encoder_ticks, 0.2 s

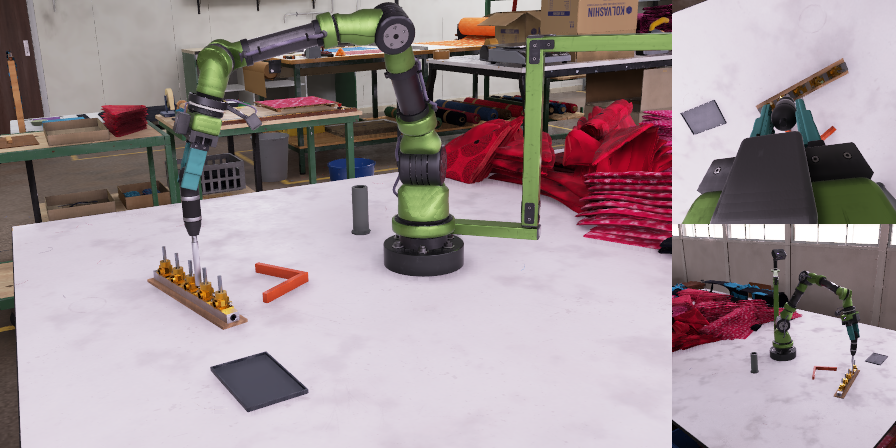R joints -3 25 -61 90 7 70 -33, 346 -338 248, 21 -25 -94, -76 -65 0, 33. Camera 1451 399 540, -89 -36 -29, -37 93 -4
2019,2327,1351,3077,2130,2840,1678,33

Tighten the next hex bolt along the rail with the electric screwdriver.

2020,2329,1352,3082,2134,2835,1678,0
